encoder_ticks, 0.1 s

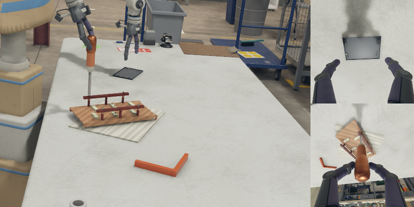R joints 118 21 -106 127 -71 -8 98, 389 -140 264, 39 10 -91, -14 99 4, 29, tips 0 -24 145, 0 22 146. L joints 86 52 -102 93 -74 -4 37, 385 384 99, 0 0 -100, 6 100 0, 114, tips 0 66 146, 0 -65 147. Torso joints 533. Base. Camera 1027 -1787 739, -21 91 -36, 96 26 9
3386,2288,840,3495,1243,1957,3163,29,0,-24,145,0,22,146,3026,2636,886,3103,1203,2003,2471,114,0,66,146,0,-65,147,533,0,0,2048

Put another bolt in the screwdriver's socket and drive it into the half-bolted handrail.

3382,2288,838,3494,1244,1953,3161,14,0,0,135,0,-13,130,3026,2636,886,3103,1202,2004,2471,114,0,65,146,0,-65,147,533,0,0,2048
